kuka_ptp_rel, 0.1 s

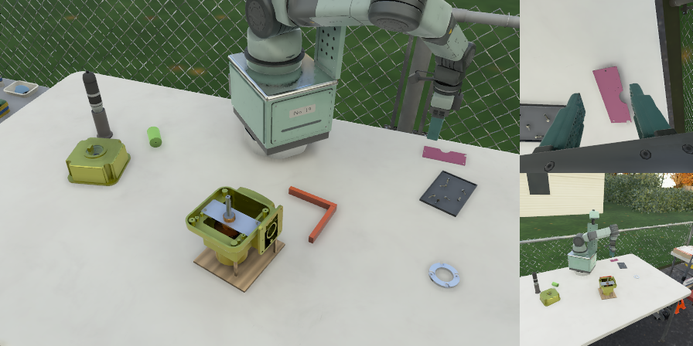R joints -101 68 57 110 -78 53 72, -362 252 87, -1 2 -100, -78 -63 0, 55. Camera 514 995 810, -32 -69 -65, -91 42 0

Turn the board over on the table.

PTP_REL {A1 -0.24, A2 2.53, A3 0.22, A4 -2.02, A5 -0.92, A6 1.17, A7 -2.39}
